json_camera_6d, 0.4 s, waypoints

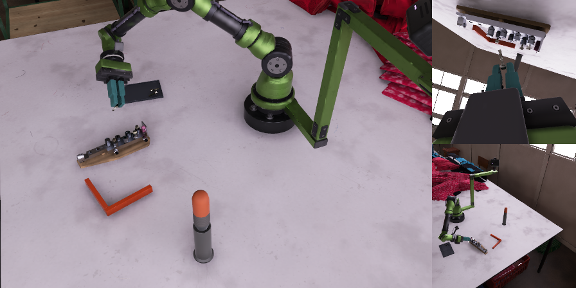R -283 -122 1187, 18 94 -29, 80 3 60, 11. Camera 858, -1 -71 -70
{"arm": {"position": [-0.283, -0.122, 1.187], "rotation": [-0.574, 0.341, 0.745, 0.799, 0.033, 0.600], "gripper": 0.011}}

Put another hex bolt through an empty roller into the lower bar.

{"arm": {"position": [-0.284, -0.091, 1.157], "rotation": [-0.177, 0.536, 0.825, 0.979, 0.008, 0.204], "gripper": 0.008}}
